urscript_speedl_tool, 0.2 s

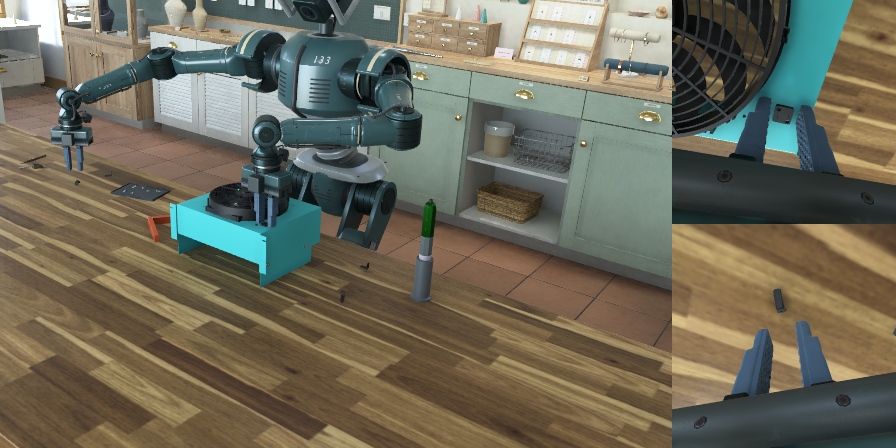R -765 707 2082, 0 100 0, 100 0 -1, 23. L -130 621 1515, 1 100 0, 81 0 -58, 25. Base. Camera 770, 2 38 92, 100 -5 0

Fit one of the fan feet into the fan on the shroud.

speedl(in_tool([0.000, 0.000, 0.000, 0.00, 0.00, 0.00]), a=5) # right
rq_move(203) # right
speedl(in_tool([-0.006, -0.003, -0.015, 0.00, 0.00, 0.00]), a=5) # left
rq_move(189) # left
set_base([0.000, 0.000, 0.00])
